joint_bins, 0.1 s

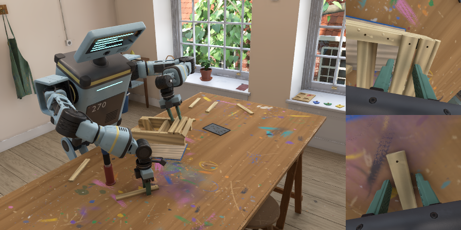R joints 117 27 -122 83 -85 59 -5, 549 -183 12, 0 0 -100, 86 -51 0, 44. L joints 118 48 -92 130 76 -93 16, 426 202 186, 24 11 -97, 88 39 26, 35. Torso joints 415. Base. Camera 1383 -965 868, -59 70 -40, 78 62 -6

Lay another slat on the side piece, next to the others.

128 128 128 128 128 128 128 10 128 128 128 128 128 128 128 81 128 128 128 128
